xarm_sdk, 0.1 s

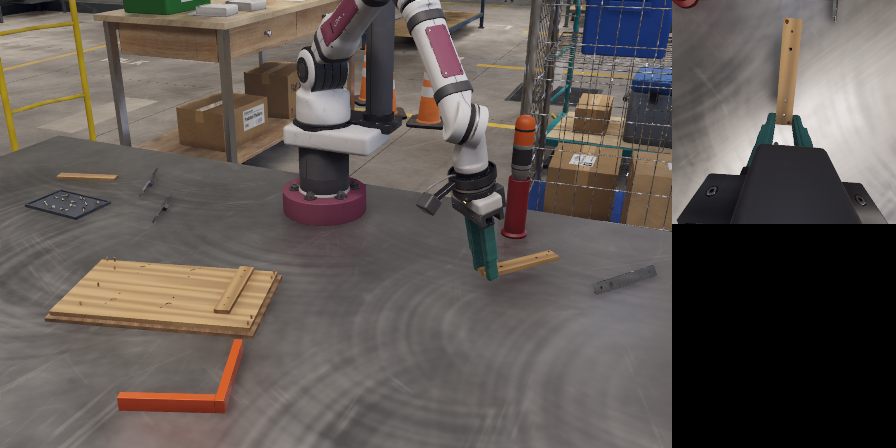R 213 383 812, -18 15 -97, 67 74 -1, 23. Camera 1176 582 1318, -82 -39 -41, -42 91 -1
arm.set_servo_cartesian([213.5, 383.1, 811.6, -179.7, -13.5, 137.8])
arm.set_gripper_position(247)

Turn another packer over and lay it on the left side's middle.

arm.set_servo_cartesian([213.0, 384.2, 823.8, -175.9, -19.0, 123.6])
arm.set_gripper_position(195)
